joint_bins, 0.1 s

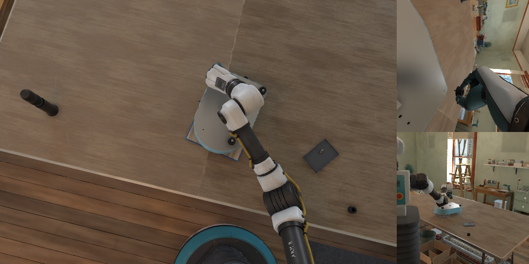R joints 38 35 69 30 -53 -58, 633 -569 155, 34 -59 -73, 86 51 0, 10, tips 16 30 124, 16 66 125, 6 45 63, -10 43 56, -22 41 51. Torso joints 319. Base. Camera 397 -209 1259, 13 -14 -98, -73 -69 0

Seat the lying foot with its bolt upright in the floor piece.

128 128 128 128 128 128 0 128 128 128 128 128 128 128 128 128 128 128 128 128 128 128 128 131 124 128
